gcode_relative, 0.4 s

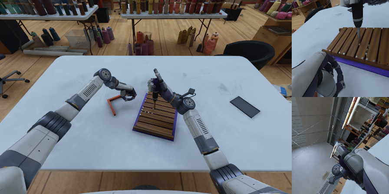R 545 3 248, -19 95 25, 97 14 19, 0, tips 67 95 78, 21 36 77, 5 35 75, -11 33 71, -29 45 71. L 606 96 55, -31 -17 -94, -49 87 0, 0, tips 18 -41 106, 20 -52 107, 7 -45 62, -10 -43 56, -22 -42 51. Base. Head 0 49. Camera 128 0 648, 65 0 -76, 0 -100 0

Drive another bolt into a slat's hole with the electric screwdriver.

T1 G91 G1 X-11.6 Y16.7 Z14.9
